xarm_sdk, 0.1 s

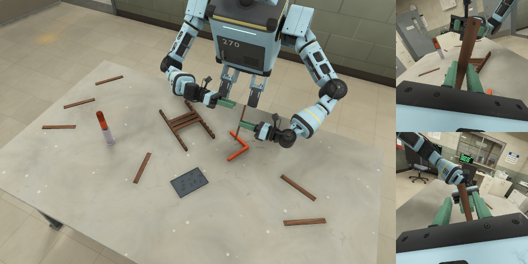R 474 102 225, 0 100 0, 87 1 50, 44. L 509 171 164, 0 -100 0, -87 0 -50, 20. Base. Camera 1371 359 1118, -58 -28 -76, -43 90 0
right.set_servo_cartesian([474.1, 101.5, 224.5, 90.4, -60.0, 179.9])
right.set_gripper_position(338)
left.set_servo_cartesian([509.3, 170.6, 164.1, -90.4, -59.9, -179.4])
left.set_gripper_position(153)
base.move(0.0, 0.0, 0.0)

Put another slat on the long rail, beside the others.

right.set_servo_cartesian([474.3, 102.2, 224.1, 90.5, -59.9, 179.9])
right.set_gripper_position(260)
left.set_servo_cartesian([509.3, 170.8, 164.2, -90.5, -59.9, -179.4])
left.set_gripper_position(0)
